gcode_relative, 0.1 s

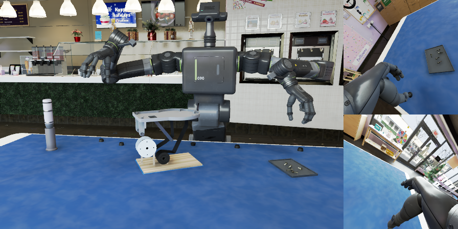R 490 -432 312, 24 -9 -97, 90 -35 26, 96, tips 15 -12 123, 21 106 124, 4 106 125, -13 107 122, -28 104 102. L 397 375 144, -2 -4 -100, -67 -74 4, 41, tips 15 -19 124, 24 -75 125, 7 -75 125, -10 -40 66, -21 -39 59. Base. Camera 1548 63 381, -97 -17 -20, -18 98 -1

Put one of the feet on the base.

T2 G91 G1 X-10.6 Y7.5 Z-15.2 A0.5 B-0.7 C4.4 S42.0
